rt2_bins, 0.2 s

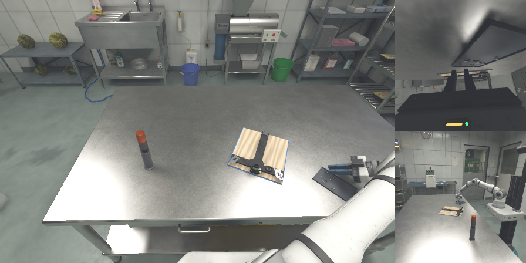R 507 -439 34, 37 73 -57, -89 45 0, 17. Base. Head 0 43. Camera 6 151 731, 73 1 -69, 1 -100 0

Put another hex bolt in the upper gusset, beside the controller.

0 128 128 127 128 128 128 215 128 128 128 128 128
